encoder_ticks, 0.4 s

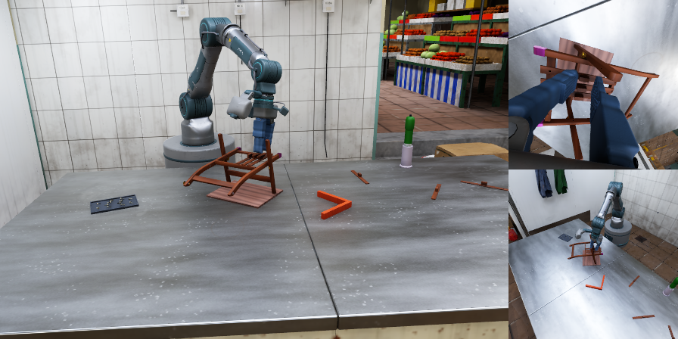R joints -28 34 81 -12 61 159, 618 260 167, 15 -13 -98, 80 -56 20, 26. Torso joints 55. Base. Camera 1906 202 534, -95 3 -32, 4 100 -3
1730,2437,2965,1909,2743,3854,26,55,0,0,2048

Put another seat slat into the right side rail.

1729,2431,2952,1911,2762,3850,26,55,0,0,2048
